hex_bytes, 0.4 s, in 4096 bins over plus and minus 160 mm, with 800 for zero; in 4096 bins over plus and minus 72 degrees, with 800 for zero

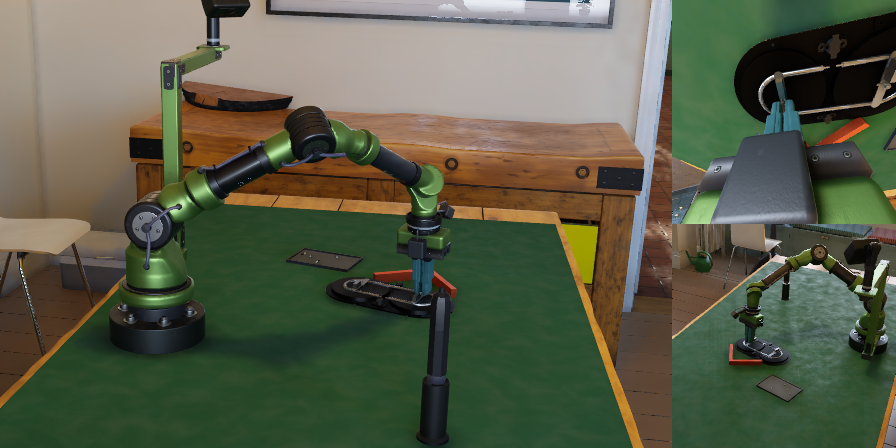R 191 652 1771, 4 100 8, -90 1 43, 6. Camera 1449, 1 29 96, 100 -3 0

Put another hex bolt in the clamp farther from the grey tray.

7F47EC7BB800800800FFF
